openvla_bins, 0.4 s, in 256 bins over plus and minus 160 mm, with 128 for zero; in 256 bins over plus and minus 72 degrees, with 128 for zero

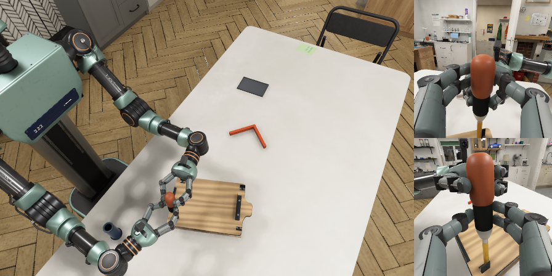R -123 231 909, 66 -61 44, 75 52 -41, 22, tips 0 -20 145, 12 20 146, -12 20 146. L -119 198 878, -37 75 -54, -93 -28 24, 26, tips 0 21 144, 12 -22 146, -12 -22 146. Base. Camera 1088, -5 -56 -83

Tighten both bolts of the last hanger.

128 130 132 128 128 128 15 128 128 128 128 128 128 128 128 128 128 130 132 128 128 128 23 128 128 128 128 128 128 128 128 128 128 128 128
